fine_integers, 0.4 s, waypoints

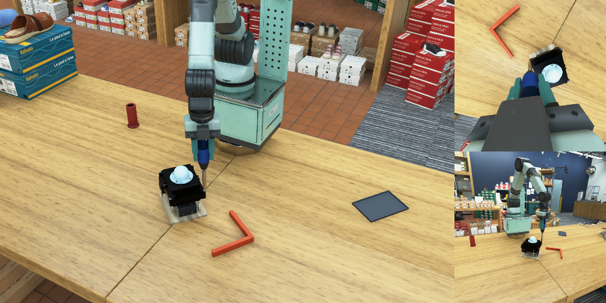R 418 96 228, 0 0 -100, 58 -82 0, 33. Camera 1320 670 973, -72 -40 -57, -48 88 0
41790,9606,22830,-29942,-9479,-48,3326

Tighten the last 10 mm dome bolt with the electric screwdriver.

41790,9605,22530,-29938,-9482,-53,24
